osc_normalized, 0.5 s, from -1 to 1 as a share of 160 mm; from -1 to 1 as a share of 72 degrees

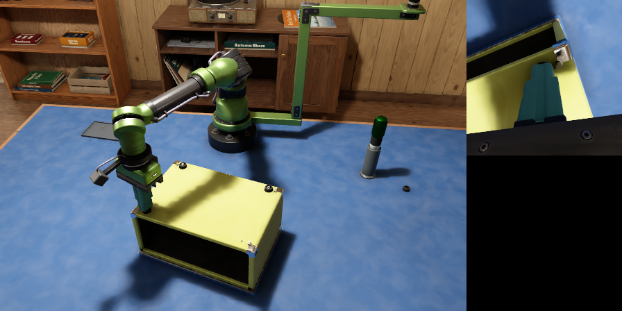R 514 -130 171, 0 0 -100, -46 -89 0, 0. Camera 1140 166 814, -78 -11 -61, -13 99 -1

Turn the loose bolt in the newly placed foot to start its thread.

[-0.001, 0.000, 0.032, 0.000, -0.001, 0.063, 1.00]
